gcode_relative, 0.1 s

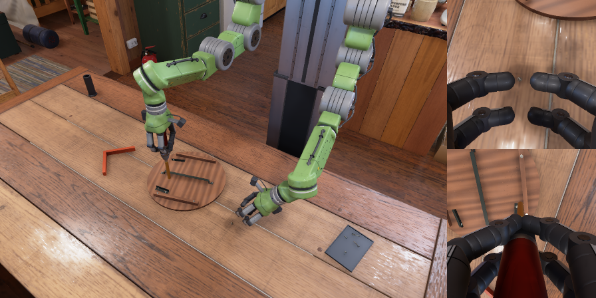R 585 -200 1015, 1 2 -100, 97 24 1, 0, tips 20 -5 145, 18 6 145, -18 8 145, -18 -11 146. L 538 78 827, 24 -62 -74, -97 -13 -20, 12, tips 19 15 131, 18 -14 131, -18 -14 131, -18 14 131. Base. Camera 1109 389 1710, -61 -41 -68, -56 83 0

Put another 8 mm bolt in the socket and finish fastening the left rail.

T2 G91 G1 X1.1 Y-6.9 Z-5.5 A6.1 B1.2 C-3.0 S12.6
